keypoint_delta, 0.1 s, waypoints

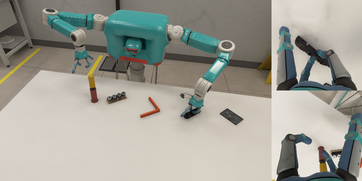R -332 719 1096, 0 100 0, 89 0 -46, 38, tips 0 -26 111, 96 0 109, 0 26 111, -96 0 108. L 365 860 840, -6 99 9, -52 -10 85, 1, tips 0 7 123, 87 0 116, 0 -7 123, -86 0 117. Base. Camera 1649, 1 64 77, 100 -2 0

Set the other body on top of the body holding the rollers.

R501501500495499502503499498t500500500i499500500m500500500r501500501 L500494500501500497497500505t500492495i498500502m500512493r502500501 B500500500
